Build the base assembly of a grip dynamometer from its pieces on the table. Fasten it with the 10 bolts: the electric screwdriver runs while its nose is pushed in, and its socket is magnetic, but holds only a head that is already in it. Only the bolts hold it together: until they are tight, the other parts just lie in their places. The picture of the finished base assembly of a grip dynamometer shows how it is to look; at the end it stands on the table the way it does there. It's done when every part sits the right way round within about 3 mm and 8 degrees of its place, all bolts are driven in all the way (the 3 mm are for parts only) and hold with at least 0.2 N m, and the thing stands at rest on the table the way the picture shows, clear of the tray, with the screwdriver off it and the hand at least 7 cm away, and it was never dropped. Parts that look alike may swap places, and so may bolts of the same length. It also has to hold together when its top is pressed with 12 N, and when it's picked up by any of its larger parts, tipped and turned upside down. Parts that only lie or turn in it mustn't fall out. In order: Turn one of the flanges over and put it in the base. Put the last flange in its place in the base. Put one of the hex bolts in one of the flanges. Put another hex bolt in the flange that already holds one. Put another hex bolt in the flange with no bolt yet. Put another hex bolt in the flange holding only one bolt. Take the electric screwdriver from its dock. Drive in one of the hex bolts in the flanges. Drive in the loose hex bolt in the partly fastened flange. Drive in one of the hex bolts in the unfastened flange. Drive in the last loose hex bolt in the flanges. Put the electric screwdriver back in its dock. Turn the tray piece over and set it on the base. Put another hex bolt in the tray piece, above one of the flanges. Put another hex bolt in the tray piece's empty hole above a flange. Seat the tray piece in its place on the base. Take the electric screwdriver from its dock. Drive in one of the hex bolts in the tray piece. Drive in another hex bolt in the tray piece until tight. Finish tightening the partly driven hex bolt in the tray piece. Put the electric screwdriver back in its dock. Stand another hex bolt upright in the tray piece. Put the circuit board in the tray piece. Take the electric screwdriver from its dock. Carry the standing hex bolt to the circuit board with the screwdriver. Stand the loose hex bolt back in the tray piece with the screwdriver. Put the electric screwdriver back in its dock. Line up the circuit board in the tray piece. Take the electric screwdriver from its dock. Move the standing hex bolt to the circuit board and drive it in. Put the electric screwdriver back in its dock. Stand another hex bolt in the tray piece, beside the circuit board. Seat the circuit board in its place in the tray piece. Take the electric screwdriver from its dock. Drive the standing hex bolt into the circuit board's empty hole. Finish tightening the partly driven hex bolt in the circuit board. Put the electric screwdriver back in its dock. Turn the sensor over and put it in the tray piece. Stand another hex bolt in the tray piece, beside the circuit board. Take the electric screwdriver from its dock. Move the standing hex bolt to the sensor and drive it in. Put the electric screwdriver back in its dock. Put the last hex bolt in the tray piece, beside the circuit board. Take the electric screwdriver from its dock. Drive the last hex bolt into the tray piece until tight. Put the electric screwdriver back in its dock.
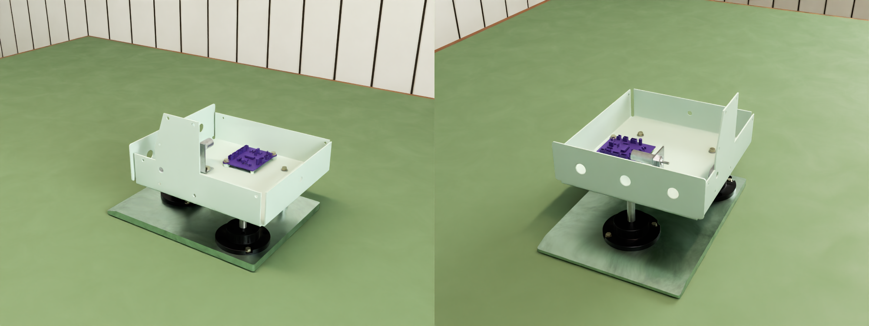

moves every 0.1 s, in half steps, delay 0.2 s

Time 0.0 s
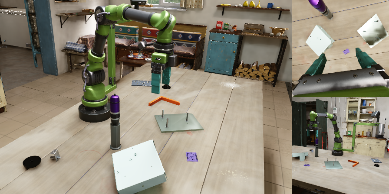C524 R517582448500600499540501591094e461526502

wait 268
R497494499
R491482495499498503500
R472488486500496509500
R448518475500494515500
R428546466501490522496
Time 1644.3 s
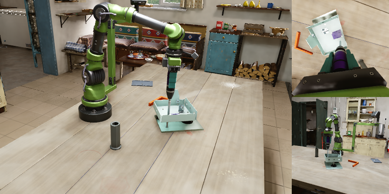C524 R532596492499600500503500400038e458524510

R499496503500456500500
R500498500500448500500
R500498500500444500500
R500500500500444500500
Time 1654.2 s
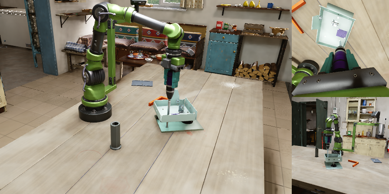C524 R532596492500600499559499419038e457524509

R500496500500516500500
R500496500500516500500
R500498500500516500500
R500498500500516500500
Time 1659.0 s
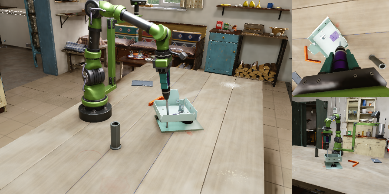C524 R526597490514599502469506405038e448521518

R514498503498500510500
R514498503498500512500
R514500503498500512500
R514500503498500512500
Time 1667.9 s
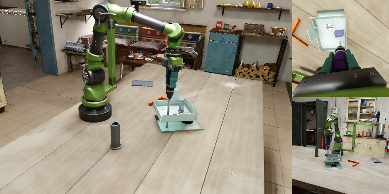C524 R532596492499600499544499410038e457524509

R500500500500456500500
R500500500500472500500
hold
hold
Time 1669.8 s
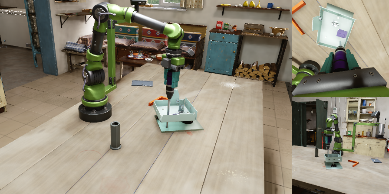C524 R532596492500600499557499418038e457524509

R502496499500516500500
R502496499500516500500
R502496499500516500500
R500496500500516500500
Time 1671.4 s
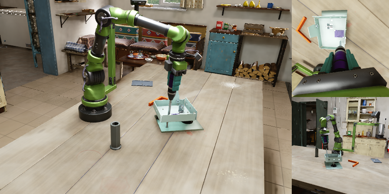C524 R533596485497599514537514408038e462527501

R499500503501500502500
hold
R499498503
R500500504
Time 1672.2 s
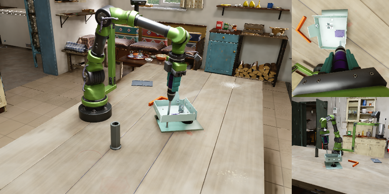C524 R533597486497599514536515408038e462527501

R499498513490500498500
R499498513488500498500
R497498514488500497500
R497496514488500497500
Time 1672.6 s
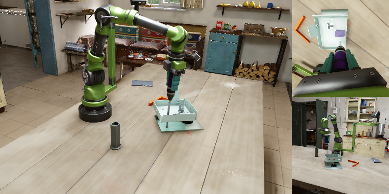C524 R532597489498600508537508407038e460525505

R497496514488500497500
R498496512490500498500
hold
hold
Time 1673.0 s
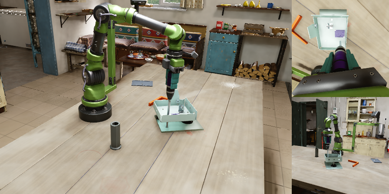C524 R532597492499600500537500407038e458524509

hold
hold
hold
hold
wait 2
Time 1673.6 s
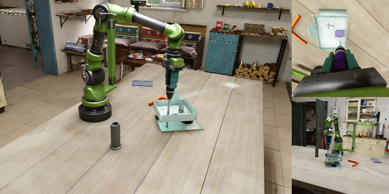C524 R532597492499600500537500407038e458524509

R500498500497486499500
R499498503497456499500
R497498503499432498500e493500494
R496498502500424500500
R498498501500424500500
R500498500500424500500
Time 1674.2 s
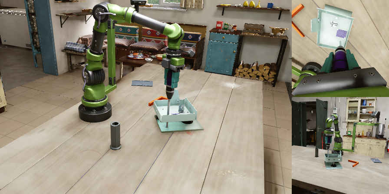C524 R531597492500600499567499425038e457524508

R500498500498422501500
R500498500500422500500
R498498501500424500500
R498498501500424500500
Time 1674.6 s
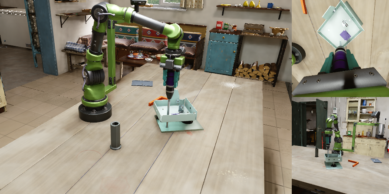C524 R531597493500600498596499473038e456524508

R498496501498422501500
R500496500500422500500
R499498498500424500500
R499498498500424500500e497502488
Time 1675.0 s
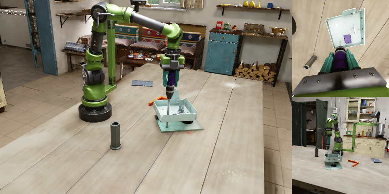C524 R531597493501600498596500529038e456524508

R499498498498424501500
R499498498498424501500
R499498498498422501500
R499498498498422501500
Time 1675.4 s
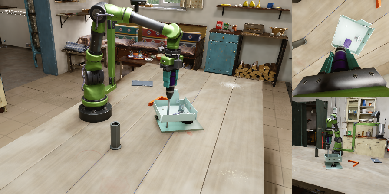C524 R531597493501600499566500575038e455524505

R499498498498424501500
R499498498498424501500
R499498498498422501500e497504484
R499498498498422501500
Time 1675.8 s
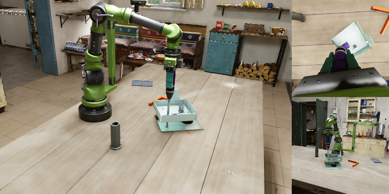C524 R531597493501600499515500599038e455524504

R499498498500424500500
R501498497500424500500
R502498499498424501500
R500498500498422501500
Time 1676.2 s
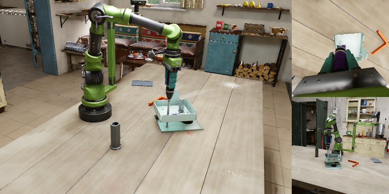C524 R531597492501600500459500591038e454525500

R500498500500422500500
R499498498500424500500e497508477
R502498499500424500500
R502498499500422500500
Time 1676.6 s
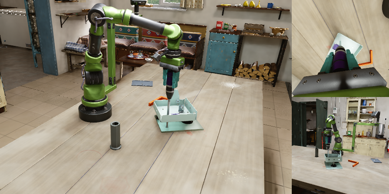C524 R531597492501600500413500549038e454526497

R500498500500422500500
R500496500500424500500
R500498500500438500500
R500498500500468500500
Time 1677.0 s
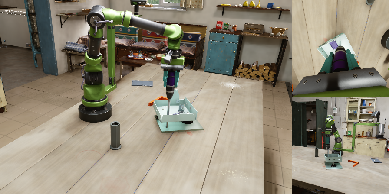C524 R531597492500600500400500494038e454528492

R500498500500490500500
hold
hold
hold
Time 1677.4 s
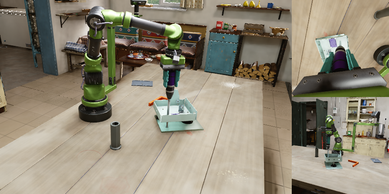C524 R531597492500600500402500480038e454528491

hold
hold
hold
R498498501
R497498499
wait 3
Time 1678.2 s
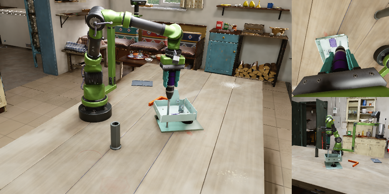C524 R531597492500600501402501480038e454528491

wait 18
R498490501
R498472501
R500458500498508501500
R503462503499528498500
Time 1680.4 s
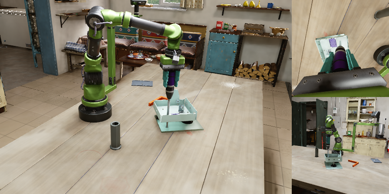C524 R531596492500600501402500480038e453528492

R503474507501548497500e496494515
R504486509501558497500
R504494509501562497500
R504498509501564497500
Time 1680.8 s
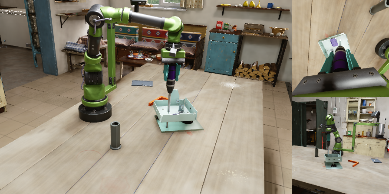C524 R531589493501600500400501504038e453526496

R504498509503566497500
R504498509503566497500
R504498509503564497500
R504496509503564497500
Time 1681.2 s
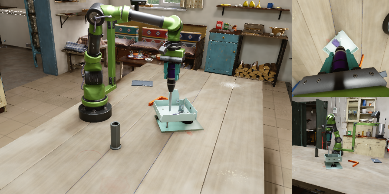C524 R532589495505600501417503555038e453525501

R504496509505564496500
R504498509506564498500
R504498509506564498500
R504498509506566498500
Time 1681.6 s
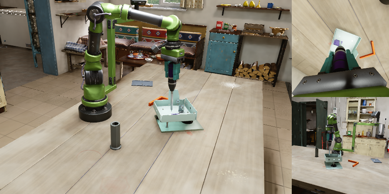C524 R533589497508600501451503587038e452523506

R506498508506566498500
R504498509507564497500
R504496509507564497500
R504496509507564497500
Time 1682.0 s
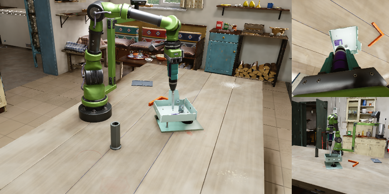C524 R534589499510599501491500600038e452523509

R505498511507564497500
R504498509508564499500
R504498509510564498500
R504496509509564496500
